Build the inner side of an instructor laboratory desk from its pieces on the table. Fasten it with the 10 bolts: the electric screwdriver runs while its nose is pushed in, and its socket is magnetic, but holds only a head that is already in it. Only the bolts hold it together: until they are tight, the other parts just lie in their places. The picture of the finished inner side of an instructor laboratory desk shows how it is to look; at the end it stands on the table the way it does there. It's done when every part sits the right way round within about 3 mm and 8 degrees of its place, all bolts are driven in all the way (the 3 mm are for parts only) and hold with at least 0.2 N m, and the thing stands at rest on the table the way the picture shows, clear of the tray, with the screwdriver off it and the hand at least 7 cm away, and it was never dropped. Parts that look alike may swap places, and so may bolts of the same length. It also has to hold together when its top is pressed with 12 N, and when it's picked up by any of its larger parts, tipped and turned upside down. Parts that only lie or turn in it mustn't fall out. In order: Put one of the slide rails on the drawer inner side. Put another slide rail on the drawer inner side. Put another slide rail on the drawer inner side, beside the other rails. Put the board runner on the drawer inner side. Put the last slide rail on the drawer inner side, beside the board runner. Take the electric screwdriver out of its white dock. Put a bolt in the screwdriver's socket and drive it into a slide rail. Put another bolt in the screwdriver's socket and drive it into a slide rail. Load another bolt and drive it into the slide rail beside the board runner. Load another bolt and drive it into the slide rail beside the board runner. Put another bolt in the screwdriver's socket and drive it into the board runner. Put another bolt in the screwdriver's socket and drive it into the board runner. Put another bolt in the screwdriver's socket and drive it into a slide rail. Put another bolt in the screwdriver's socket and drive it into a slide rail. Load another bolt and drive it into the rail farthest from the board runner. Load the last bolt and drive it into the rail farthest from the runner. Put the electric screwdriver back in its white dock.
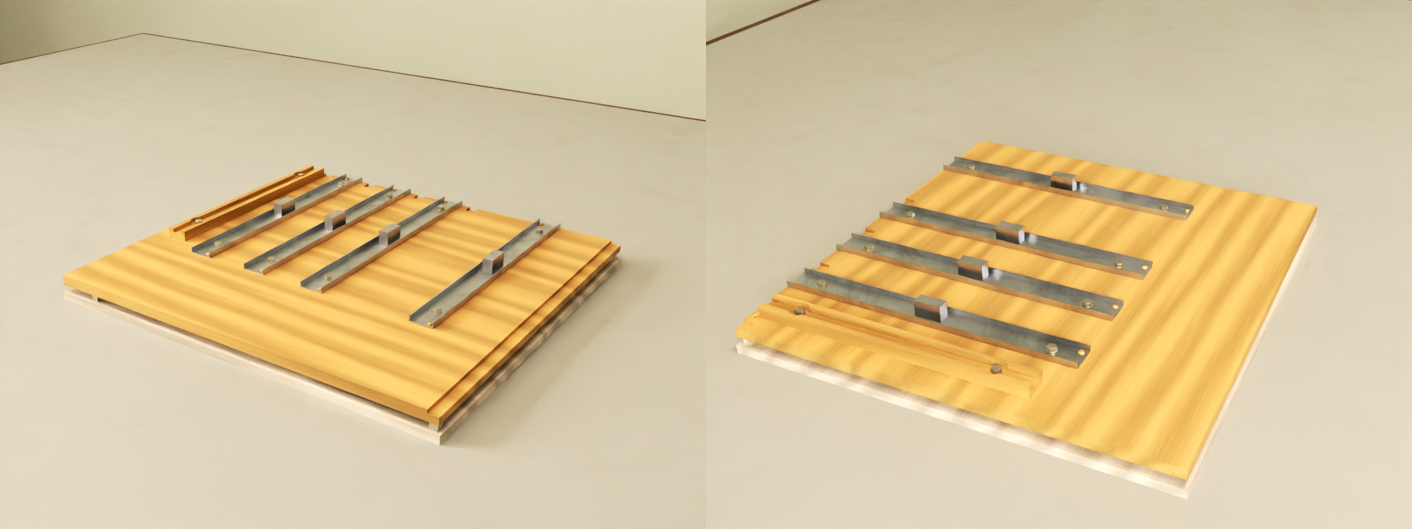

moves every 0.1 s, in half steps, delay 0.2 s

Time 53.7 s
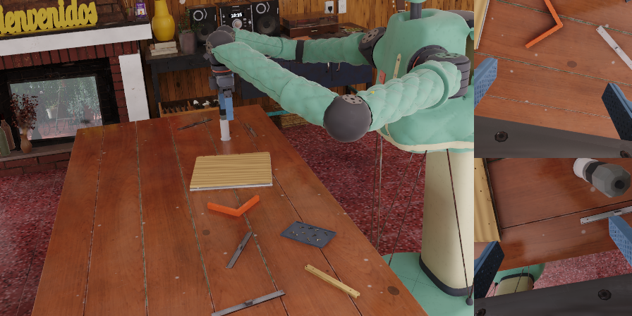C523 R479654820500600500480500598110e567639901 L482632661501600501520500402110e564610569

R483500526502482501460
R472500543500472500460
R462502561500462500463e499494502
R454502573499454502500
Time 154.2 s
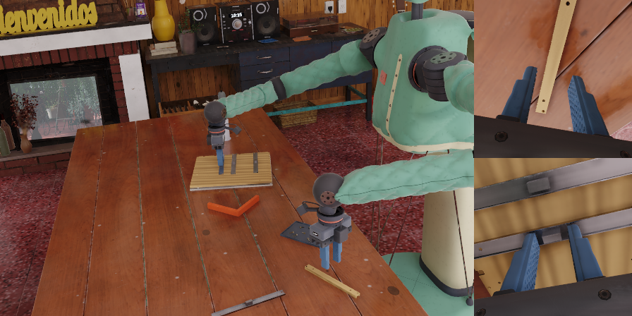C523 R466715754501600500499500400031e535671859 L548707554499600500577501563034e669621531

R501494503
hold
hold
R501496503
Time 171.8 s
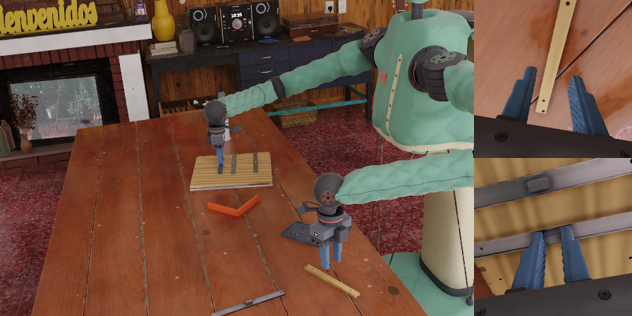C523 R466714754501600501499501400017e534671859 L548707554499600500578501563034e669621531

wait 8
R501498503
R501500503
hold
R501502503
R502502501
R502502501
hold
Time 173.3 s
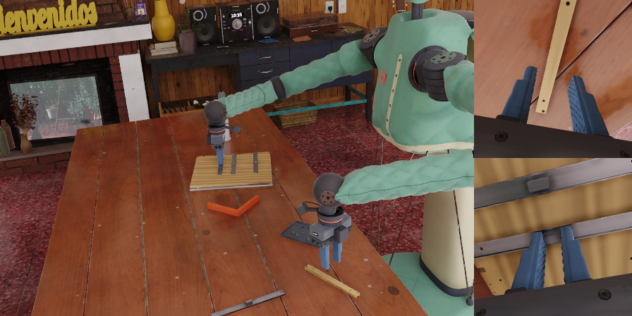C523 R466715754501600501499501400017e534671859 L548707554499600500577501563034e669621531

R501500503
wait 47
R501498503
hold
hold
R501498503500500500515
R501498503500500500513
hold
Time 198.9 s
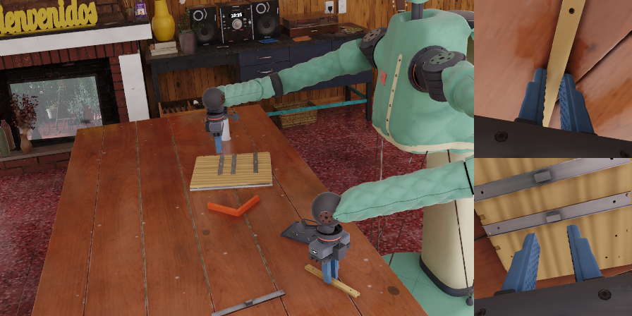C523 R466701754501600500496500400038e532666859 L547720555500600502577498563015e665624531

R520438479470580481500 L493446519506504502500
R521430476467590474500 L488444536509508503500
R521426476468596465500 L478446556513512505500
R523424476468594457500 L472448575520516505500
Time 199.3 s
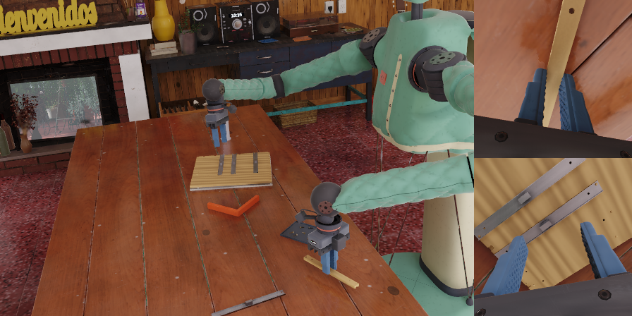C523 R469692750506598483454488412056e535669861 L547711557500600504578498562015e666622531

R524422474469592449500 L466452586523520508500
R524420474471590443500e512516502 L465452589525520509500
R523422476473582438500 L465454588525520509500
R525418477473578431500 L464452591526520511500e453504501
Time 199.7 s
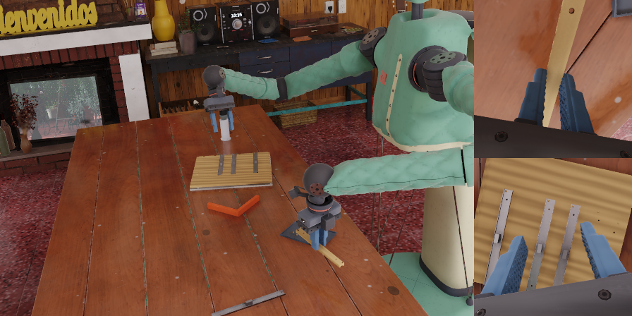C523 R474675745512588453405496468056e539674863 L540701572497598517585494552015e662622531

R525418477474572423500 L464454591525518513500
R522416478474568417500 L464450591525518513500
R522420478475560413500 L465454589524518515500
R522418478476554409500 L463450589524518515500e448508503
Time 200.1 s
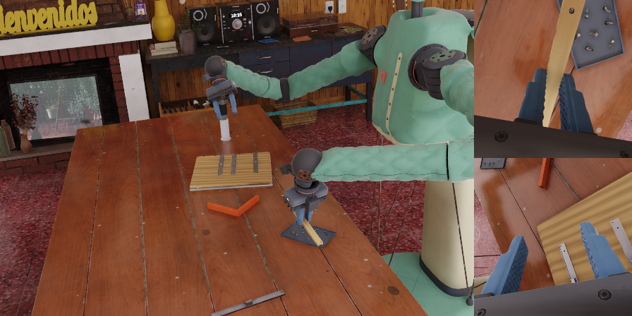C523 R479658739517568429413544521056e542676864 L532691591493593536592493538015e655623531

R524414479478548404500 L465450589524518517500
R523416483477540401500e503510503 L465450588522518516500
R521416482478532399500 L465452588522516516500e442514508
R520416484478526397500 L464450591523516519500
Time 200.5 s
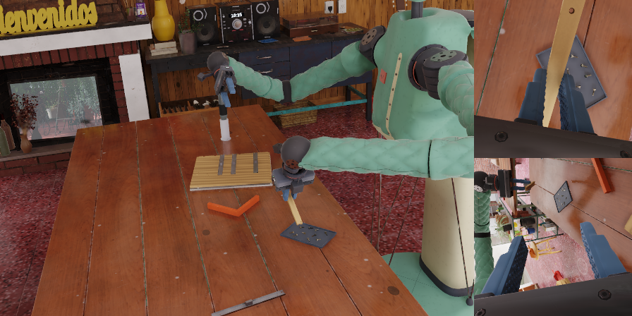C523 R483640734521542411474590536056e545679865 L524681610489584553597498524015e646624532

R519424488481518407500 L465448589524516521500
R516442491484510423500 L467454590523516519500
R509458493488506449500 L465450589523514519500e436520514
R506476496491504471500 L464448591523512521500
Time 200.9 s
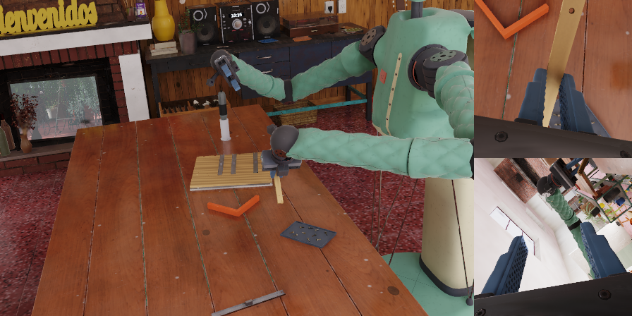C523 R487623730522512403547586521056e547678867 L516671629486573567599508512015e636627533

R504488499496502488500 L467448588522510522500
L467448588522510522500
R504496501 L468450586522510522500e435530524
L468450586522510522500
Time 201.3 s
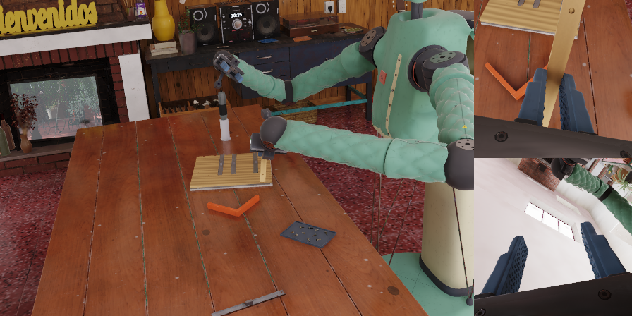C523 R488618729520500402569571514056e547679868 L508661648484558580598521504015e624631536

L468448586523510525500
L465448588523508525500e429540535
L466450586521506524500
L469448584521506524500
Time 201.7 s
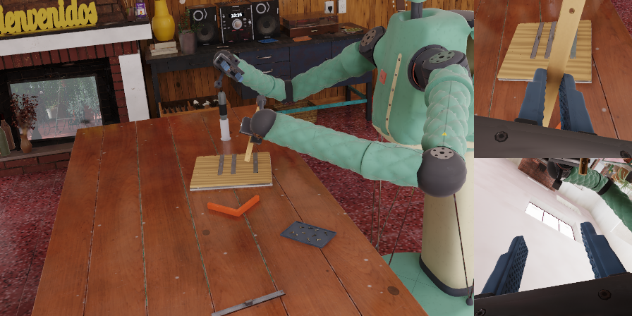C523 R488617729520500402569571514056e547679868 L500650667482542589593537501015e610638541

L469448584521504526500
L469448584521504526500
L470448581521504524500e430554556
L470450581523502525500
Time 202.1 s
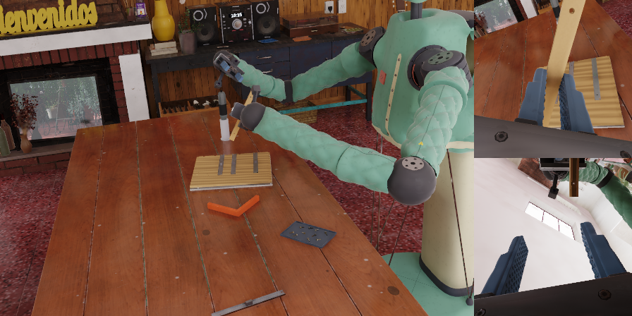C523 R488617729520500402569571514056e547679868 L492640686480524595584554504015e596646550

L473454571519500524500
L478464556515500518500
L487474538511500512500
L493484519506500506500
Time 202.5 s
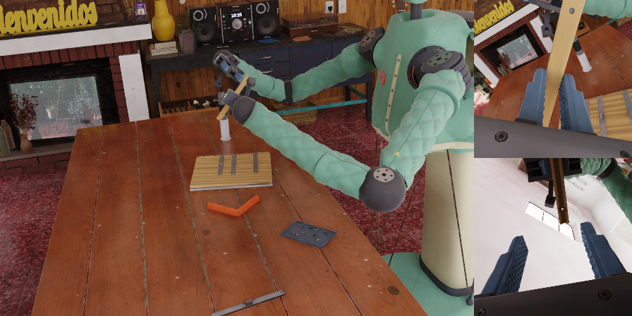C523 R488618729520500402569571514056e547679868 L485630703480506598574567511015e583657561

L500490506503500503500
L502496501
hold
hold
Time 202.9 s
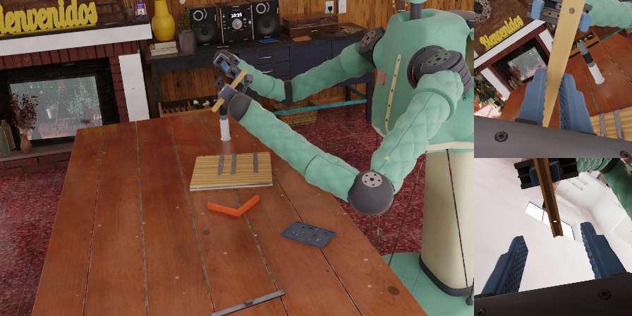C523 R488618729520500402569571514056e547679868 L483626708480499598570570515015e578661567

L503496499
hold
hold
hold
hold
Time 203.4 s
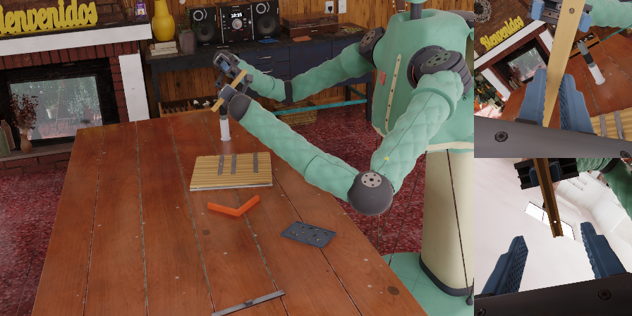C523 R488618729520500402569571514056e547679868 L483626709480499598569570515015e578661567

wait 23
R504498495500500500476
R505498487
R503500473500498500500
R504504459
R504506451
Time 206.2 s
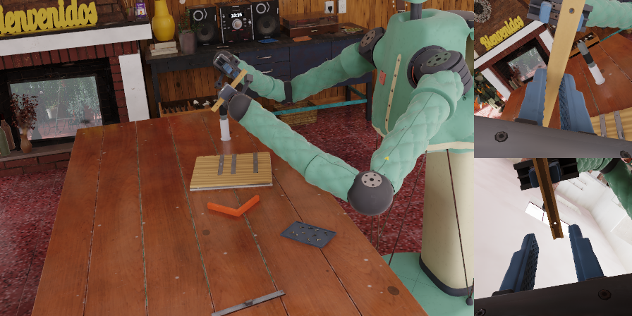C523 R488618727520500402569571514032e546680867 L483626709480499598569570515015e578661567

R505504449500498500500
R505504455
R507500462
R507498473
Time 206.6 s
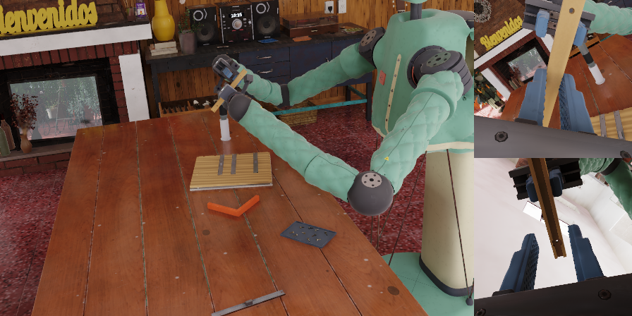C523 R488619717522500403569571516032e542681860 L483626708480499598569570515015e578661567

R507498479
R506498483
R505496487
R504496489
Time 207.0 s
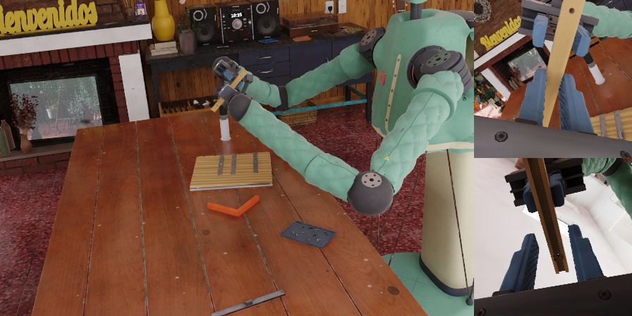C523 R489620712522500402569571516032e539682856 L483626708480499598569570515015e578661567

hold
R504498495
hold
R504496499502500501477
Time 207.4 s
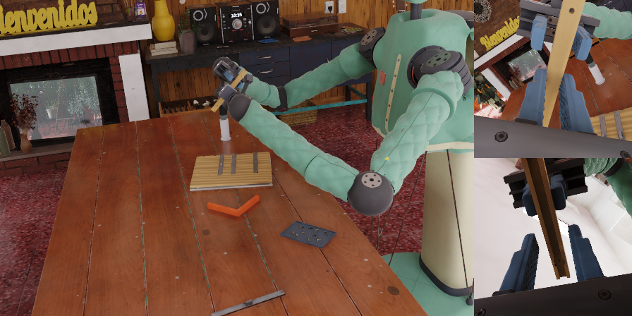C523 R490620710522500402569571516032e538682855 L483626708480499598569570515015e578661567

hold
R503496499
hold
hold
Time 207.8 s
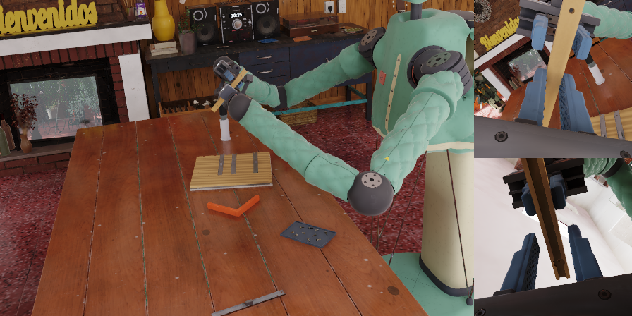C523 R490620710522501402569571516020e538681855 L483626708480499598569570515015e578661567

hold
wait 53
L502498501500500500525
hold
hold
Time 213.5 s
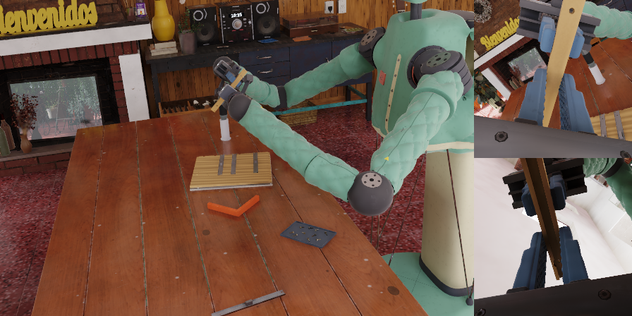C523 R490620710522501402569571516015e538681855 L483626708480499598569570515015e578661567

hold
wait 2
L503496497
L505496491
L507496481
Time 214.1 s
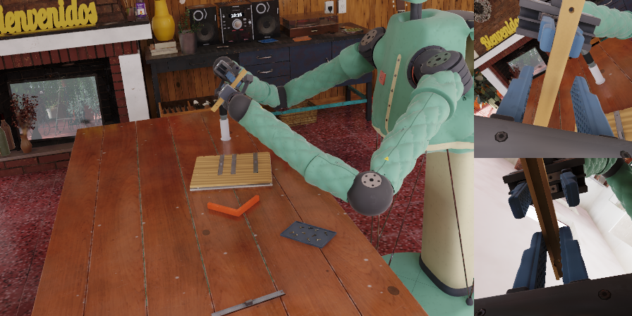C523 R490620709522501402569571516015e538681855 L483626708480499598570570515040e578661567

L510496465e518506489
R502500501 L513498450499500497500
R501504503502500505500 L514504435499500491500
R495514509506498513500 L513514426497498478494
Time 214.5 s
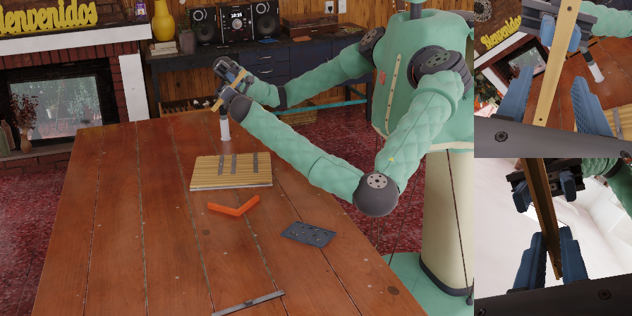C523 R490620710522501402569571516015e538681855 L484626703480499598570570515040e581661565

R487532519512498527500 L509524420494498462500
R479552531517494542500 L506532415491496446500e542442453
R470568543525490555500e496476518 L504540415489492435500
R466578550529486563500 L503542412488490430500
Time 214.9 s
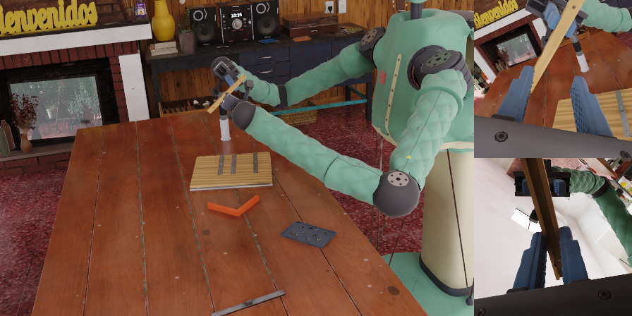C523 R487626713522510403557579522015e538681856 L486631686479507598583554514034e591657556

R462584555532482566500 L505546411489486428500
R464588555533478564500 L506546409486482430500
R464584555533474562500 L505544411488480432500
R463584557534468560500 L504544410488476432500e523446483
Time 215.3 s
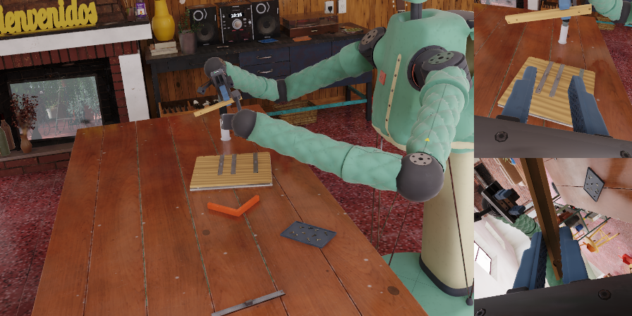C523 R479643723522540411513589544015e539675861 L487641667479526594598506520034e602641546

R462582561534464556500 L505546413486474432500
R461582563534458554500 L504544410485470433500
R462582561535456550500 L505546411486466436500
R463580559536452548500 L504544408486464438500
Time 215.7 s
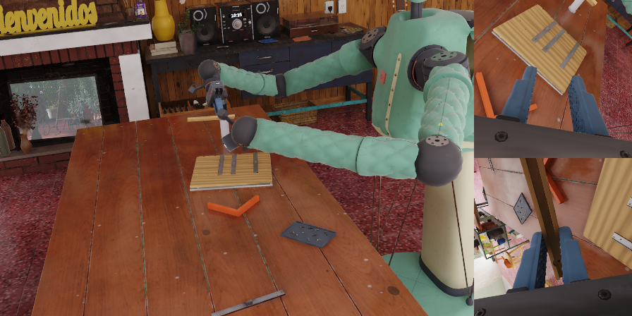C523 R471662736518569429463571560015e538670865 L487652647480545587583461539034e609629541

R462580561537448545500 L505544406486460438500
R462578561538448538500 L505542411484458442500e501468498
R459580562539444535500e479480488 L506544409484454442500
R462578561538442530500 L504542410483452445500
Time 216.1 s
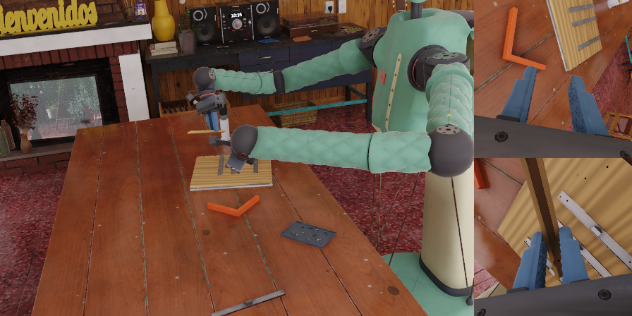C523 R462680749512589456422536552015e536666865 L488662627482562577543435563034e615622538

R463574559538444524500 L505542411482452447500
R466570554536450519500 L505542411483450452500
R472566545531458515500 L505542406482444454500
R481554530522470510500 L506542409482444456500e486482504
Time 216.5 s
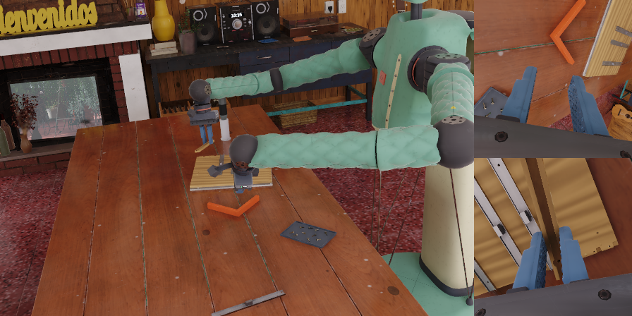C523 R454698762505599487402507520015e534662864 L490672607485577562490436576034e618617537

R492538516511484506500e492506487 L504540408481442457500
R497524508503494503500 L504542410480440461500e478486507
R501518503 L506546409479438463500
R500502500 L504536408480436468500
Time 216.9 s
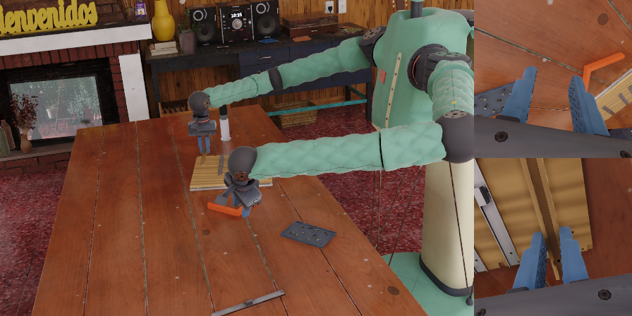C523 R450709767500600501400500501015e533660863 L491682586489588546440457568034e619613537

R504504501500500500500 L509542408478434471500
L506540409478434473500
L504538410476434477500e469492510
L504538410475432481500
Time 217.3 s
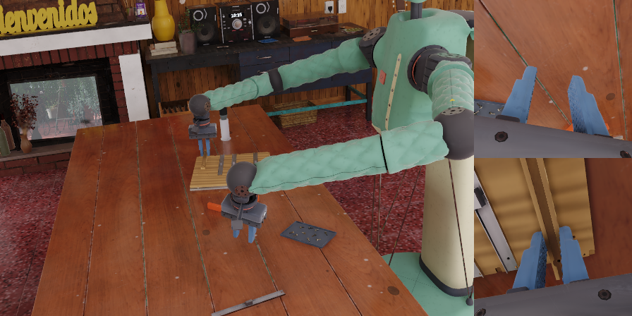C523 R450711767500600501400500501015e533662863 L492691566493596528407484534034e619611537

L503534412476434485500
L503534417477436488500
L503526431480446491500e462500512
Re491510489 L502518450486462493500
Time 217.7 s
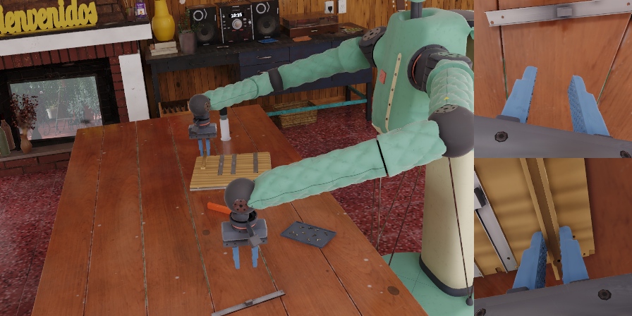C523 R450711767500600501400500501015e533661863 L492700546498600509401499485034e616610537

L502510471491478497500e471502511
Re491514489 L504506489496490501500
L501492498497496501500e478496509
Re491512489
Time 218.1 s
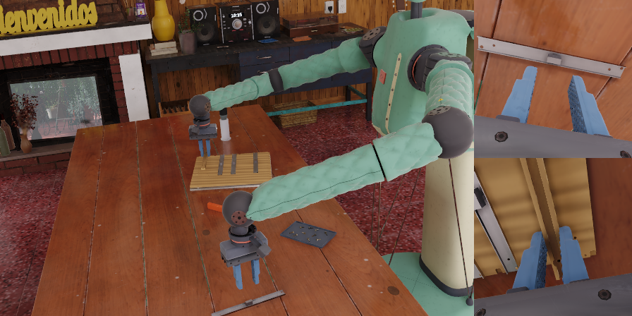C523 R450711767500600501400500501015e533662863 L492704536501600500408501461034e614610538

Le477500507
Re494496487
Le480510508
Re491514489
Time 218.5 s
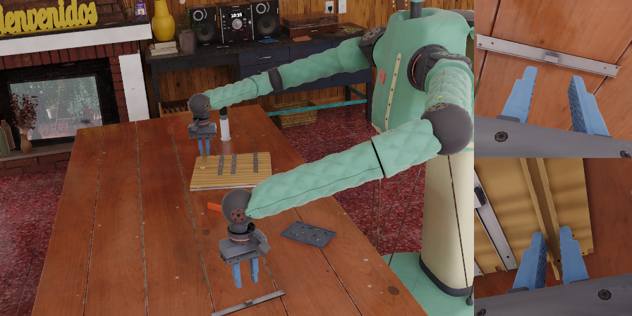C523 R450710767500600501400500501015e533661863 L492704536501600499408501460034e613609539

Le478498507
hold
hold
hold
